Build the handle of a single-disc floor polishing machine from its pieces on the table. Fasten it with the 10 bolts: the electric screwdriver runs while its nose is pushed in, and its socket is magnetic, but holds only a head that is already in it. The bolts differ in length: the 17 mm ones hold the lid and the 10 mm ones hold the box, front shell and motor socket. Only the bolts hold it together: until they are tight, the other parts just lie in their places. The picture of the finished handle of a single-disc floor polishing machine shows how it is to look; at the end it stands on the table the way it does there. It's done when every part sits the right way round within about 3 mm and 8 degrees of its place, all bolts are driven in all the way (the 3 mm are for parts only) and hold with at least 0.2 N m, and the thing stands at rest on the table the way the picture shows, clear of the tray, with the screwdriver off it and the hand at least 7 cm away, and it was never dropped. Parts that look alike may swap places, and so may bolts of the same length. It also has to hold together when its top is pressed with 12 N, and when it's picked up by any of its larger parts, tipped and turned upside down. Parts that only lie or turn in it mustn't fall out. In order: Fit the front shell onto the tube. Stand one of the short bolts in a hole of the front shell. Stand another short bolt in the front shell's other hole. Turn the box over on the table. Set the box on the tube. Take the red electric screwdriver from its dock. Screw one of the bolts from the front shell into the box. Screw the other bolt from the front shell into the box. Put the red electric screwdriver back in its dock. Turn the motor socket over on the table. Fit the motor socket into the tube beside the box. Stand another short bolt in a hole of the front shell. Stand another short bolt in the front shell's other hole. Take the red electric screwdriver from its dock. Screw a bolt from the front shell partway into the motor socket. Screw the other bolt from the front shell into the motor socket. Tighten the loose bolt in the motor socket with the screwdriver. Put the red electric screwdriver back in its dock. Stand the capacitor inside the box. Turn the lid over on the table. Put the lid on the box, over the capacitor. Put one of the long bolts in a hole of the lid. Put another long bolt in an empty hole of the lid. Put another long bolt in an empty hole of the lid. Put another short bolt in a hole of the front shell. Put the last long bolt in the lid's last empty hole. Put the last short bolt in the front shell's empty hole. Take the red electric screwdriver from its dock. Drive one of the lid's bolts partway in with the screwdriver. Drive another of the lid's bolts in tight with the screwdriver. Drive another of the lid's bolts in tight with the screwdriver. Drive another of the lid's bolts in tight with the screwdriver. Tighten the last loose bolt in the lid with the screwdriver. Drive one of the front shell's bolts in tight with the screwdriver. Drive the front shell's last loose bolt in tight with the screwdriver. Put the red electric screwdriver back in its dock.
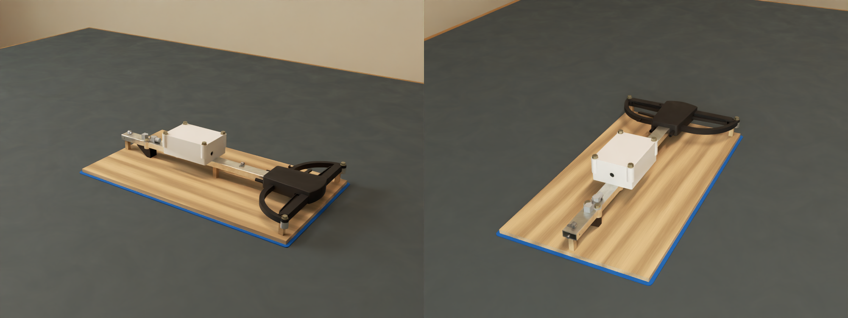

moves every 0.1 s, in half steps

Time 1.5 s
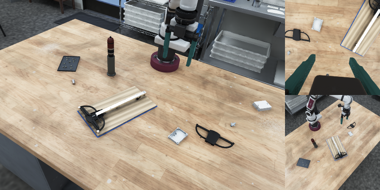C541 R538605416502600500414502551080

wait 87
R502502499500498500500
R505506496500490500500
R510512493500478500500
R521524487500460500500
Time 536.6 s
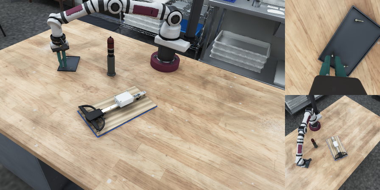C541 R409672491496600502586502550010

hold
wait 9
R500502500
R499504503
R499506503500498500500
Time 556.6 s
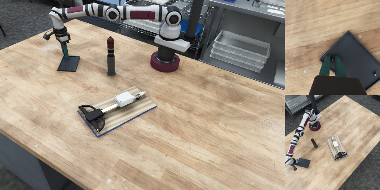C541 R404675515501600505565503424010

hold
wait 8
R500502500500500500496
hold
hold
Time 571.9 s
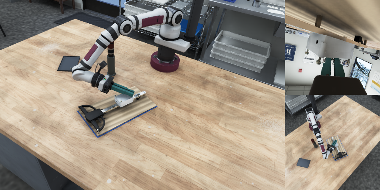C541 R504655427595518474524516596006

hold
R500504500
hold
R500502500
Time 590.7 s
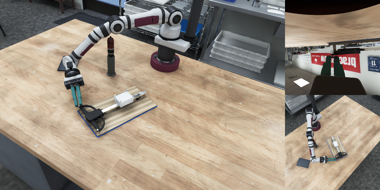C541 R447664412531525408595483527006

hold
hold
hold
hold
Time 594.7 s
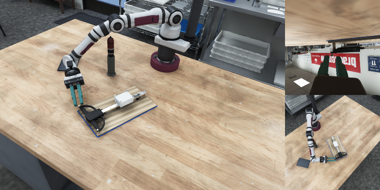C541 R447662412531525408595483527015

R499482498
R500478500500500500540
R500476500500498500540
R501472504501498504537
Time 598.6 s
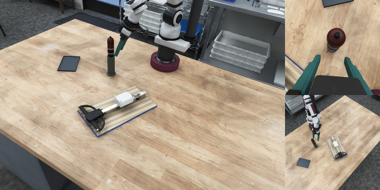C541 R483640484466594508529502596056

R491504505
R483508505
R477512507
R471514509
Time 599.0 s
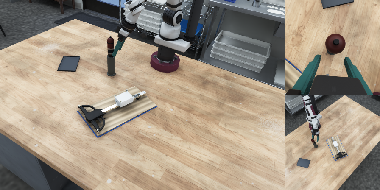C541 R480642486466594508529502596056

R469514508
R471514507
R473514509
R477512507
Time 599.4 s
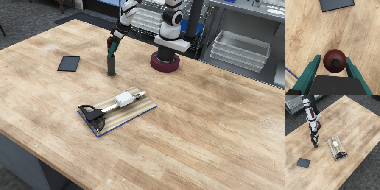C541 R474645487467594508530502596056

R485508505
R493504504
hold
hold
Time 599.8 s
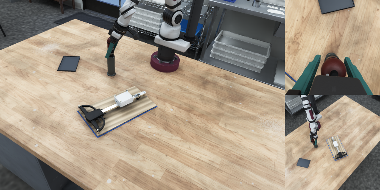C541 R471646488466594508530502596056

R499500498500500500460
R499500498500500500460
R500500500500500500460
R500500500500500500460
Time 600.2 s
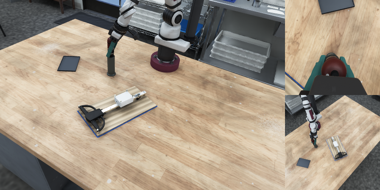C541 R471646488466594508530502595032

R500500500498500501490
R500500500498500501490
R500500500500500500490
hold
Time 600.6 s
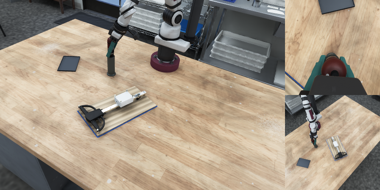C541 R471646488466594508530503595032

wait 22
R500498500
R500492500
R500482500
R500470500
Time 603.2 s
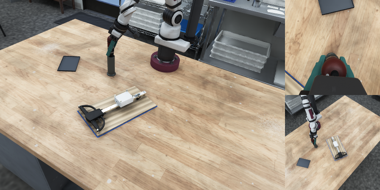C541 R472644488466594508530503595032

R500458500
R500450500
R499444498
R497438499
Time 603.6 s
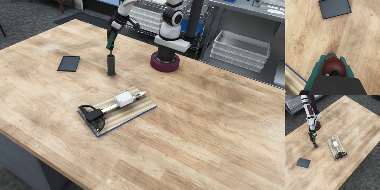C541 R472633488466594508530503595032

R496432499
R496426501
R497426499
R499442498
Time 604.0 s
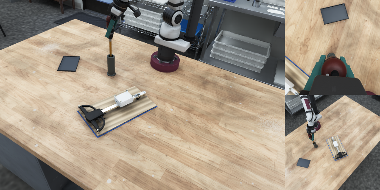C541 R471618488466594508530503595032

R500462494500496500500
R503472472500486500500
R510474444500474500500
R514478420500464500500
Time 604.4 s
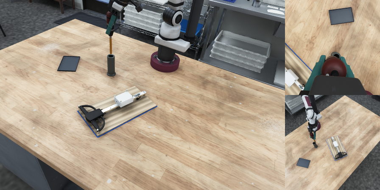C541 R473612480465594504517502599032

R515484403500454500500
R516492394498450501500
R517498390497448499500
R519508389497448499500
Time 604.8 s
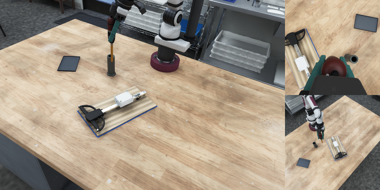C541 R476611459467594492482501598032

R518516387497448499500
R520524391497450499500
R520530393497450499500
R518534404496454501500
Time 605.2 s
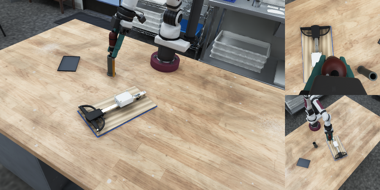C541 R479617437472594482449502586032

R516534417496460501500
R511534438498470501500
R507536458497480499500
R505530477497490499500
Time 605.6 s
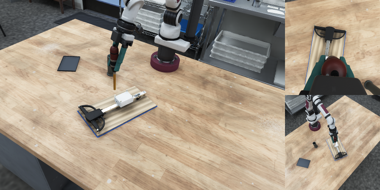C541 R481624425476594476433503575032

R501522491498496501500
R500512500
hold
hold
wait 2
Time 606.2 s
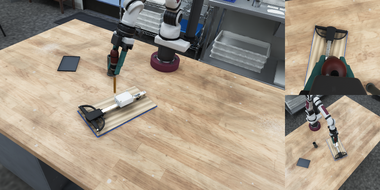C541 R481627424476594475433503574032

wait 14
R500502500
R500506500
R501508502
R503508503
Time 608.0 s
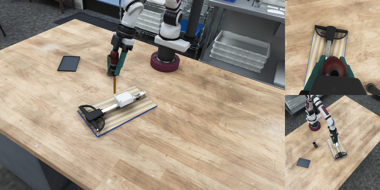C541 R481628425476594475433503574032

R503510503
R501510502
R500508500
R500506500
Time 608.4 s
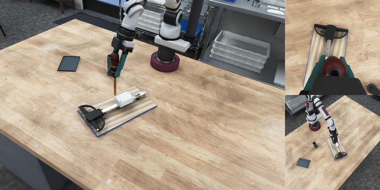C541 R481630425476594475433503574032

R500504500
R501502502
R501502502
R500502500
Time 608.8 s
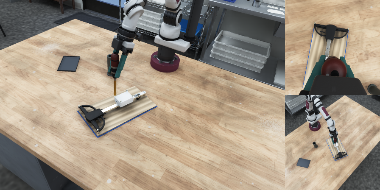C541 R481631425476594475433503574032

hold
R502504499
hold
hold
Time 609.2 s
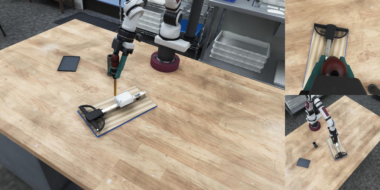C541 R481631425476594475433503574032

hold
hold
hold
hold
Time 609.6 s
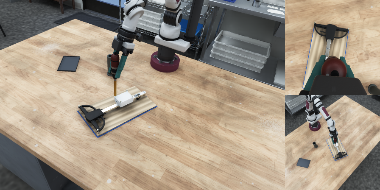C541 R481631425476594475433503574032

R503502501
hold
hold
R500502500
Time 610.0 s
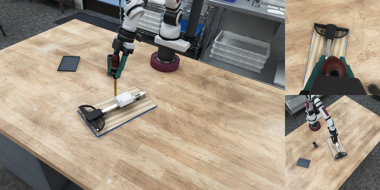C541 R482632425476594475433503574032

R500504500
R500506500
R502508499
R502510499
